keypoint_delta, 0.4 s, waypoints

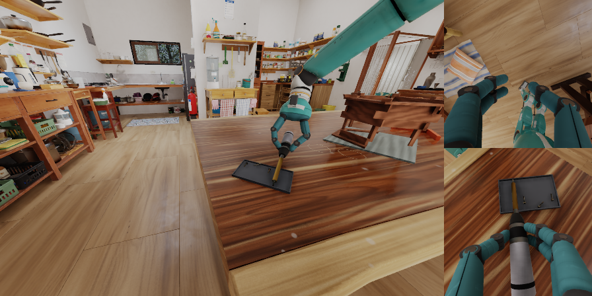R 197 187 420, -30 84 -45, -85 -1 53, 20, tips 0 -19 145, 12 17 146, -12 19 146. L -596 -50 -229, 0 100 0, 21 0 98, 33, tips 0 26 146, 12 -24 147, -12 -24 146. Base. Head -44 25. Camera 242, 0 42 91, 100 0 0

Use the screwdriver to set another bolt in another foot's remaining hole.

R502482529487501507511501492t500525488i500482493m500478491 L500499499499501497501501506t500500500i500500500m500500500 B500500500
